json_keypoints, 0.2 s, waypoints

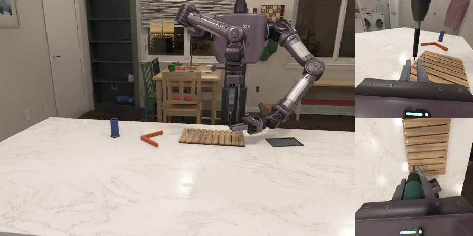R 525 -37 973, 0 0 -100, -100 0 0, 33. L 516 -18 837, 42 -90 -11, -90 -43 0, 12. Base. Camera 1772 -85 1273, -94 -15 -30, -16 99 0
{"right": {"points": [525.1, -36.5, 1093.3, 551.8, -37.0, 973.4, 498.7, -37.0, 973.3]}, "left": {"points": [465.8, 89.5, 850.1, 501.8, -25.3, 836.8, 531.1, -11.6, 836.7]}, "base": [0.0, 0.0, 0.000]}

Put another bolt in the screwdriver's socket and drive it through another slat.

{"right": {"points": [525.4, -37.1, 1100.1, 535.6, -37.7, 980.2, 515.6, -37.6, 980.1]}, "left": {"points": [461.1, 93.3, 858.5, 497.8, -19.1, 832.6, 526.9, -5.0, 832.6]}, "base": [0.0, -0.2, 0.000]}
